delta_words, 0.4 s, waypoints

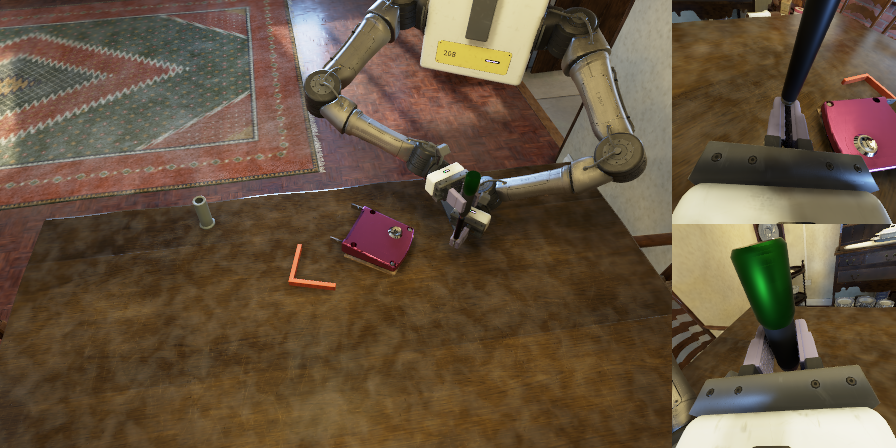R 302 804 726, 49 -1 -87, -87 1 -49, 29. L 309 970 734, -58 22 -79, -81 0 59, 4. Base. Camera 1095, -1 77 63, 100 1 0

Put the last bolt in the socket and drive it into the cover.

R left 1 down 4 tipaway 0 close 11 L up 2 tipaway 0 close 4
